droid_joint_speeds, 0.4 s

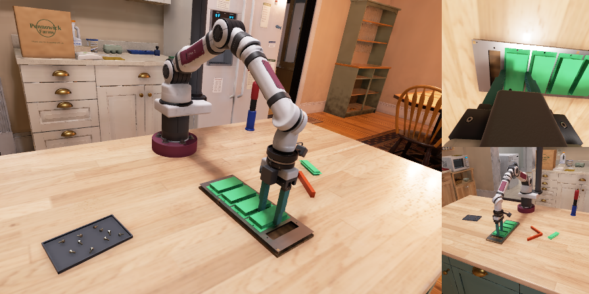R joints 0 57 71 -17 60 73, 506 2 32, -1 -1 -100, -100 -2 1, 42. Camera 863 -447 431, -73 56 -39, 58 81 9

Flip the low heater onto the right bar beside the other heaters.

[0.00, 0.01, 0.00, 0.00, 0.00, 0.00, 0.29]
